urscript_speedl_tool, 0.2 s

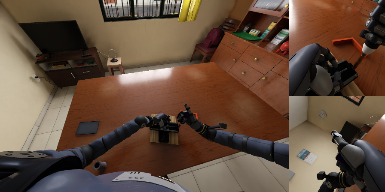R 180 476 244, -95 -27 -18, -16 -10 98, 0, tips 65 96 78, 21 35 76, 5 32 70, -11 30 65, -27 36 69. L 170 630 270, 72 61 -33, -41 0 -91, 3, tips 17 -34 106, 18 -60 108, 6 -44 74, -10 -40 66, -21 -39 59. Base. Head 9 50. Camera 705, 0 77 64, 100 0 0

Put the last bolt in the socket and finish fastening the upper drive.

speedl(in_tool([-0.010, 0.000, -0.001, 0.00, 0.00, 0.00]), a=5) # right
rq_move(255) # right
set_thumb([0.000, 0.000, 0.000]) # right
set_index([0.000, 0.000, 0.000]) # right
set_middle([0.000, 0.000, 0.000]) # right
set_ring([0.000, 0.000, 0.000]) # right
set_little([0.000, 0.000, 0.000]) # right
speedl(in_tool([0.000, 0.000, 0.000, 0.00, 0.00, 0.00]), a=5) # left
rq_move(248) # left
set_thumb([0.000, 0.000, 0.000]) # left
set_index([0.000, 0.000, 0.000]) # left
set_middle([0.000, 0.000, 0.000]) # left
set_ring([0.000, 0.000, 0.000]) # left
set_little([0.000, 0.000, 0.000]) # left
set_base([0.000, 0.000, 0.00])
set_head([0.00, 0.00])
